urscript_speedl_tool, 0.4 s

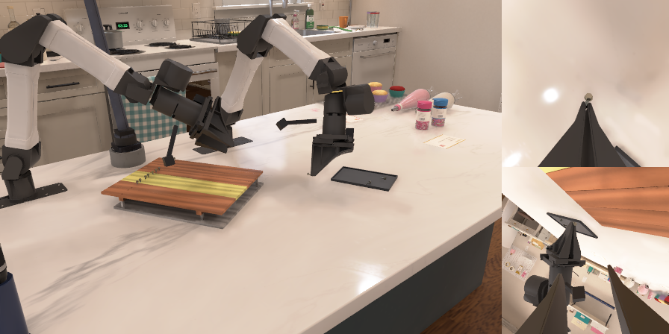R -70 334 976, 87 48 11, -42 60 68, 40. L 146 412 993, -10 90 -43, 16 44 88, 2. Camera 1209, -1 37 93, 100 3 0

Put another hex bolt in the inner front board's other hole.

speedl(in_tool([-0.022, -0.001, 0.051, 0.09, -0.04, 0.03]), a=5) # right
rq_move(120) # right
speedl(in_tool([0.207, -0.101, -0.025, 0.65, 0.48, -0.58]), a=5) # left
rq_move(255) # left
